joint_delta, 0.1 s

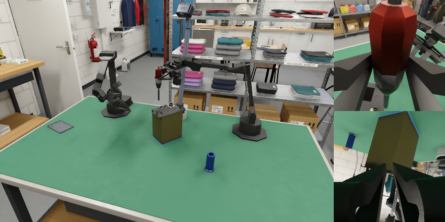R joints 13 -3 121 65 73 47, 334 -224 949, -14 86 -49, -90 -31 -30, 8. L joints 87 14 72 -67 57 -105, 247 -67 1122, 80 -52 -30, -54 -84 1, 33. Camera 1341 318 1507, -85 -26 -45, -29 96 0

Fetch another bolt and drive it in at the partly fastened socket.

R446509488429528443499 L500495520492496514490
